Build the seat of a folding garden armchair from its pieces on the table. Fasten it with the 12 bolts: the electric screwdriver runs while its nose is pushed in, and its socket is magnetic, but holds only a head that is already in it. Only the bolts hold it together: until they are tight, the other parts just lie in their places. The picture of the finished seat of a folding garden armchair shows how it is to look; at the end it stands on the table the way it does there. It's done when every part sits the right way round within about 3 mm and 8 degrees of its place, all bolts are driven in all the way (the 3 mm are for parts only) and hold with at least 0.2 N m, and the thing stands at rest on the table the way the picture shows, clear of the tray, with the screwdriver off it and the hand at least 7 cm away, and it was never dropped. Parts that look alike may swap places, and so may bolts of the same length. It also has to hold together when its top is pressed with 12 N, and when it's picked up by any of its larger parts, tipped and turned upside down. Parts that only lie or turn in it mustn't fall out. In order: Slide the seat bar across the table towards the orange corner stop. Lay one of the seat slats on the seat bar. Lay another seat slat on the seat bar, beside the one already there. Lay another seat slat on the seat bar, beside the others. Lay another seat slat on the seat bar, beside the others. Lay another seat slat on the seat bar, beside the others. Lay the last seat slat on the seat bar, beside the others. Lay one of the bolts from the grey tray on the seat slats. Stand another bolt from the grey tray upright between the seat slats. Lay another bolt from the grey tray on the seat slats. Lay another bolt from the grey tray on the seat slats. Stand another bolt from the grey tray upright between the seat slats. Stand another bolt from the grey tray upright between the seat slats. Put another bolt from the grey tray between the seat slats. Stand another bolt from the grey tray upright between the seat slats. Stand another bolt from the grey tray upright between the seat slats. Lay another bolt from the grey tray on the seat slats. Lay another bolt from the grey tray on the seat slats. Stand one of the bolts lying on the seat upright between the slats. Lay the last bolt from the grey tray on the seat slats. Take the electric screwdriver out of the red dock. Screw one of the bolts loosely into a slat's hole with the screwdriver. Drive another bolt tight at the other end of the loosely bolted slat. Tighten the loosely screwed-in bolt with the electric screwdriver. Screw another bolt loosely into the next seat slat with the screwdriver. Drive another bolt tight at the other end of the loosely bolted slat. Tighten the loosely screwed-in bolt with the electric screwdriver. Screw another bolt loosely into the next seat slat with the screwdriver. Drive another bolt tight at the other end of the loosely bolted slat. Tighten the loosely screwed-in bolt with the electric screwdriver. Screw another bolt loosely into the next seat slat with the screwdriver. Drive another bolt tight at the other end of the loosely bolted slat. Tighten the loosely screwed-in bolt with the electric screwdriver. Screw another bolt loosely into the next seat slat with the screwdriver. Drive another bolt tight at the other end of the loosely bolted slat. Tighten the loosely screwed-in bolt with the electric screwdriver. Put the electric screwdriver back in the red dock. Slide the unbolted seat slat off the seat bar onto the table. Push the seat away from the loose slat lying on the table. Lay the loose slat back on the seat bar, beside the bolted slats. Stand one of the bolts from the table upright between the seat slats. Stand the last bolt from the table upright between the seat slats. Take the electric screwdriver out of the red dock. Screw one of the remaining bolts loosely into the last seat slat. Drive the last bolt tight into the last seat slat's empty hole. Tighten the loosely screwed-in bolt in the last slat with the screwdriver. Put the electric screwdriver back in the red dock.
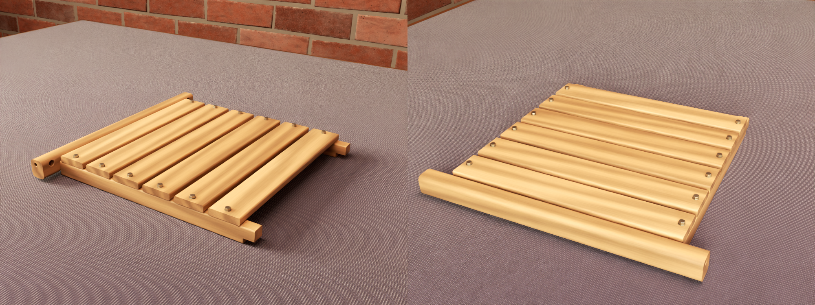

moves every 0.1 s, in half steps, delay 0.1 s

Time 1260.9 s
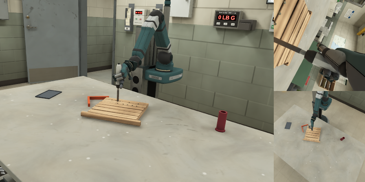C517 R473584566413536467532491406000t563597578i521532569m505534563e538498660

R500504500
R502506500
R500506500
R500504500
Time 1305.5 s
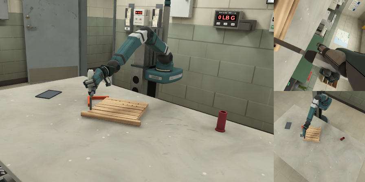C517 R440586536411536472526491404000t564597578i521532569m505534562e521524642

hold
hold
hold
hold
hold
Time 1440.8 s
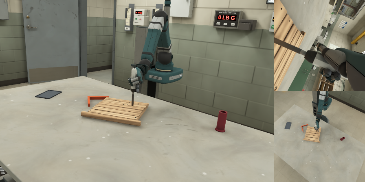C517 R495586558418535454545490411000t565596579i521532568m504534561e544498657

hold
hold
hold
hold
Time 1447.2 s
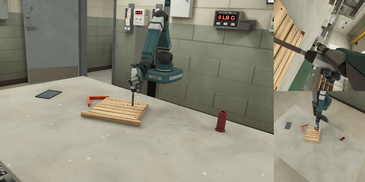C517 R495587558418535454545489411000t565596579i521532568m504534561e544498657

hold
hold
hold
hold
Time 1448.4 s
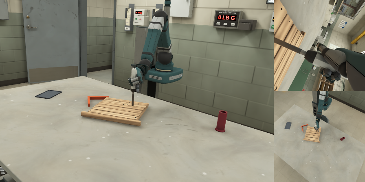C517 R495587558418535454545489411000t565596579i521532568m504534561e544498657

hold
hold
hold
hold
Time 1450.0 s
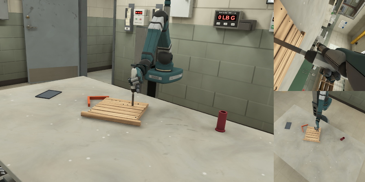C517 R495586558418535454545489411000t565596579i521532568m504534561e544498657

R502490502
R502486500
R502482500
R502484500
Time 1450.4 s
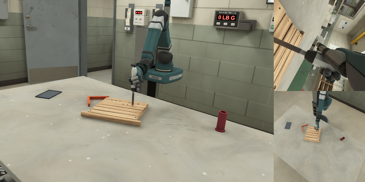C517 R495584558418535454545490411000t565596579i521532568m504534561e545497659

R500488500
R500490500
hold
hold
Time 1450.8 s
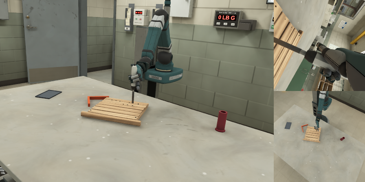C517 R495582558418535454545490411000t565596579i521532568m504534561e545496660

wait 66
R502502500
R502504498
R502506498
R500504500
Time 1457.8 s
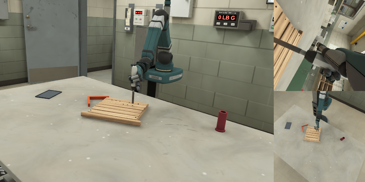C517 R495583558418535454545490411000t565596579i521532568m504534561e545496659

R500504500
R500504500
R502504500
R502504500
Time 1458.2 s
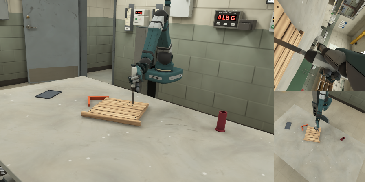C517 R495584558418535454545490411000t565596579i521532568m504534561e545497659

R500504500
R500504500
R500502500
R502502500
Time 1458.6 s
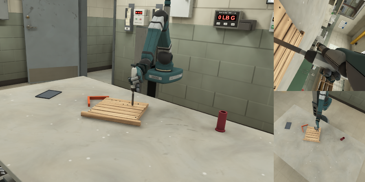C517 R495585558418535454545490411000t565596579i521532568m504534561e544497658

hold
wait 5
R500502500
hold
R500502500
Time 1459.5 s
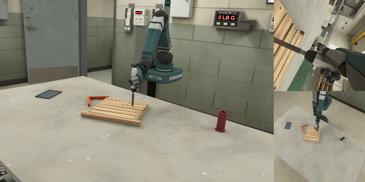C517 R495586558418535454545490411000t565596579i521532568m504534561e544498657

hold
hold
hold
hold
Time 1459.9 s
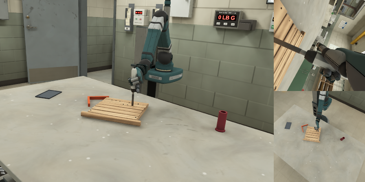C517 R495586558418535454545490411000t565596579i521532568m504534561e544498657

hold
R502500500
R502502500
R498508498
R496512498
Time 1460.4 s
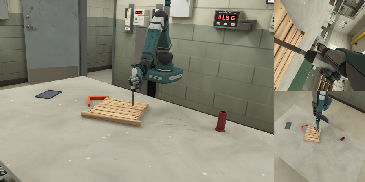C517 R495586558418535454545490411000t565596579i521532568m504534561e544498657

R498506500
R502496502
R502494500
hold
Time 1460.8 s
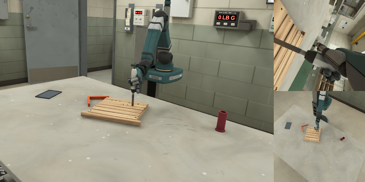C517 R495587558418536454545490411000t565596579i521532568m504534561e544498657

hold
hold
R500498502500500500500
hold
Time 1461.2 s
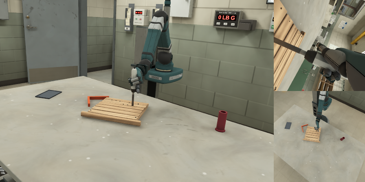C517 R495586557418535454545490411000t565596579i521532568m504534561e544498657

R500500500
R502502500
hold
hold
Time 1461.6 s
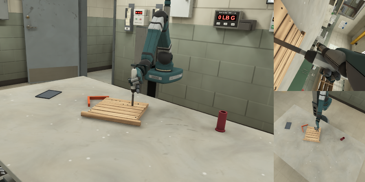C517 R495587558418535454545490411000t565596579i521532568m504534561e544498657

hold
hold
hold
hold
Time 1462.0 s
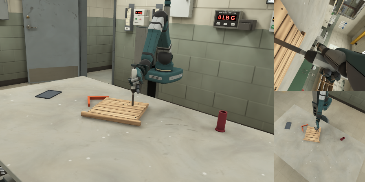C517 R495587558418535454545490411000t565596579i521532568m504534561e544498657

hold
hold
hold
hold
hold
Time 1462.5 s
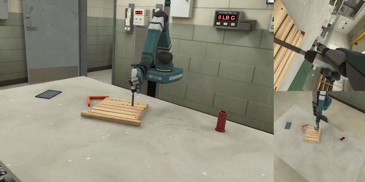C517 R495587558418535454545490411000t565596579i521532568m504534561e544498657

hold
hold
hold
hold
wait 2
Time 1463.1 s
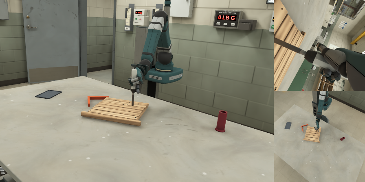C517 R495587558418535454545490411000t565596579i521532568m504534561e544498657

hold
hold
hold
hold
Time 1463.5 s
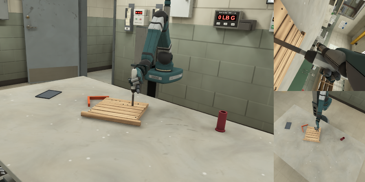C517 R495587558418535454545490411000t565596579i521532568m504534561e544498657

hold
hold
hold
hold
hold
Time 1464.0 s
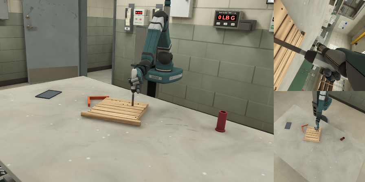C517 R495587558418535454545490411000t565596579i521532568m504534561e544498657

hold
hold
hold
hold
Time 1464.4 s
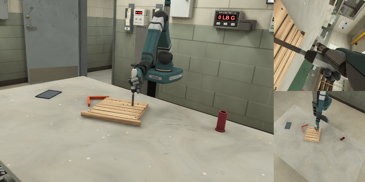C517 R495587558418535454545490411000t565596579i521532568m504534561e544498657

hold
hold
hold
hold
hold
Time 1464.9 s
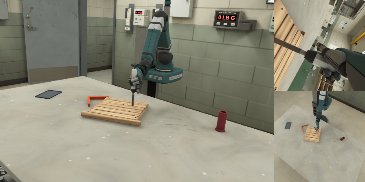C517 R495587558418535454545490411000t565596579i521532568m504534561e544498657

hold
hold
hold
hold
hold
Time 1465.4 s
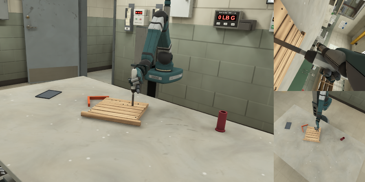C517 R495587558418535454545490411000t565596579i521532568m504534561e544498657

hold
hold
hold
hold
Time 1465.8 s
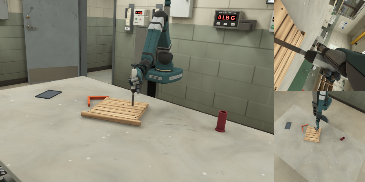C517 R495587558418535454545490411000t565596579i521532568m504534561e544498657

hold
hold
hold
hold
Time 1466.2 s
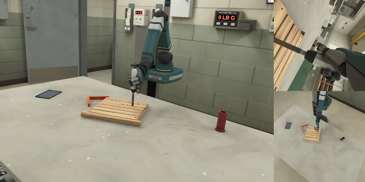C517 R495587558418535454545490411000t565596579i521532568m504534561e544498657

hold
hold
hold
hold
hold
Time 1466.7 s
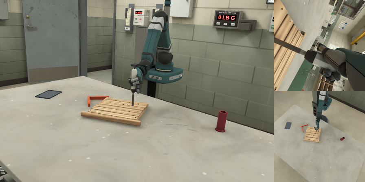C517 R495587558418535454545490411000t565596579i521532568m504534561e544498657

hold
hold
hold
R500498500
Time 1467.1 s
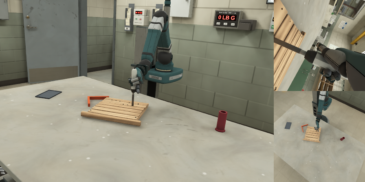C517 R495587558418535454545490411000t565596579i521532568m504534561e544498657

R500482500
R500466500
R492454498500502500500
R478456496
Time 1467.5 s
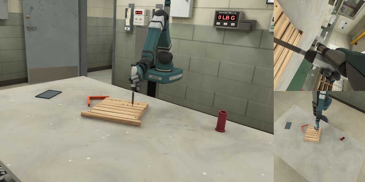C517 R495582558418535454545490411000t565596579i521532568m504534561e545497659

R452468490500508498500
R428486488500510498500
R414496484500512500500
R414498482500512500500
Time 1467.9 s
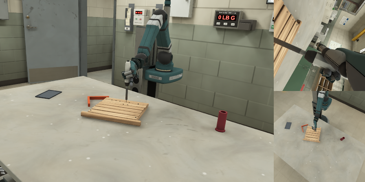C517 R483577556416535459540490409000t565596579i521532568m504534561e543496660

R414498484500512500500
R414500484500512498500
R414500482500510498500
R414498482500510500500
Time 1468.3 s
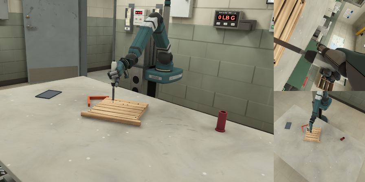C517 R465577552413535466532490406000t565596579i521532568m504534561e536502656

R416496482500510500500
R418498482498510500500
R434504486
R456512492500504500500
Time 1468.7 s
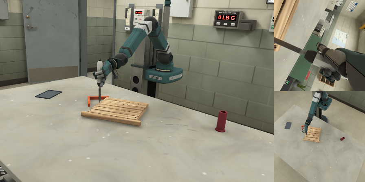C517 R446578548410535472525489404000t565596579i521532568m504534561e527511651

R480514496500502500500
R494510500
R500506500
R502506500
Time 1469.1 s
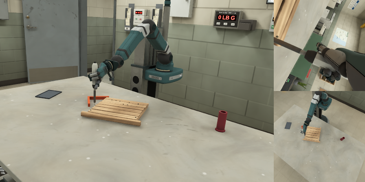C517 R443580548410534473524489404000t565596579i521532568m504534561e525513649

R502506500
R500504500
R500502500
hold
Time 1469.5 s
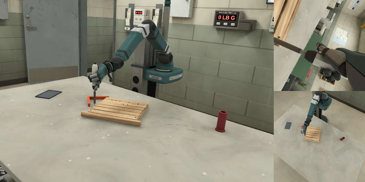C517 R443581548410534473524489404000t565596579i521532568m504534561e524514649

hold
hold
hold
hold
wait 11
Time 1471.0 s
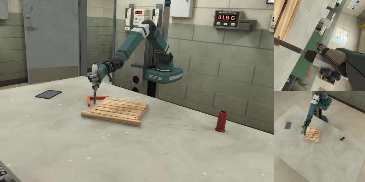C517 R443581548410534473524489404000t565596579i521532568m504534561e524514649

hold
hold
hold
hold
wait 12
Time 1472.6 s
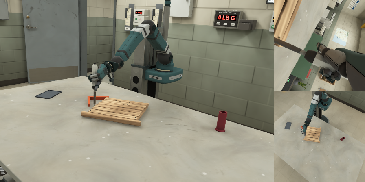C517 R443581548410534473524489404000t565596579i521532568m504534561e524514649

hold
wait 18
R500500500500500498500
R500502500
hold
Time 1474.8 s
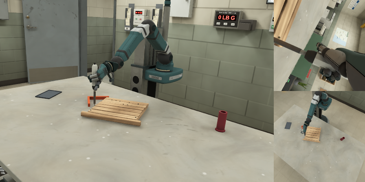C517 R443582548410535473524489404000t565596579i521532568m504534561e524514649

R500500500
R500500500
R498502500
hold
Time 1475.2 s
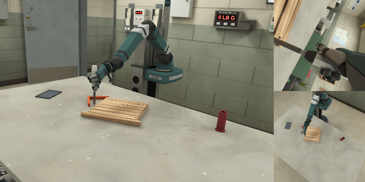C517 R443582548410535474524489404000t565596579i521532568m504534561e524514649

hold
hold
hold
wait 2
R502498502
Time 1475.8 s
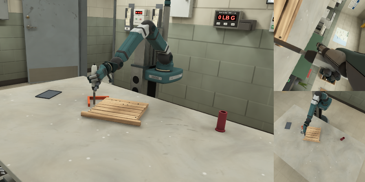C517 R443582548410535474524489404000t565596579i521532568m504534561e524514649

R504500502
hold
hold
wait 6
R502498498
